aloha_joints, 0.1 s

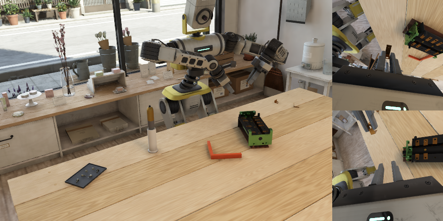R joints 111 38 -114 125 -68 35 0, 326 11 197, -6 63 -77, 95 -20 -23, 22. L joints 59 52 -46 119 -70 95 137, 332 134 217, -24 -50 -83, 94 -32 -8, 13. Torso joints 369. Base. Camera 1536 -977 760, -82 42 -40, 48 88 -5
[1.021, 0.913, -0.798, 2.072, -1.227, 1.651, 2.392, 0.12, 1.938, 0.656, -1.983, 2.180, -1.185, 0.603, 0.007, 0.20, 0.369, 0.000, 0.000, 0.000]

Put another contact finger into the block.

[0.989, 0.871, -0.841, 2.100, -1.252, 1.557, 2.607, 0.00, 1.879, 0.694, -2.011, 2.256, -1.315, 0.414, 0.027, 0.20, 0.369, 0.000, 0.000, 0.000]
